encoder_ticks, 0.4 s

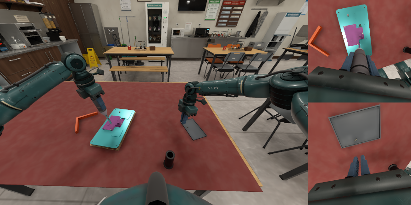R joints 100 23 -126 70 -58 67 106, 531 -161 75, -14 8 -99, -94 -33 11, 8. L joints 74 51 -58 96 84 -105 10, 491 268 218, 5 -10 -99, -53 -84 5, 36. Torso joints 352. Base. Camera 116 2 533, 79 2 -61, 2 -100 0
3187,2313,609,2850,1387,2812,3252,8,2892,2625,1393,3146,3000,855,2161,36,352,0,0,2048

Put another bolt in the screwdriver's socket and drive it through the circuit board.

3183,2350,627,2895,1285,2782,3592,9,2939,2642,1324,3094,3000,848,2106,0,353,0,0,2048
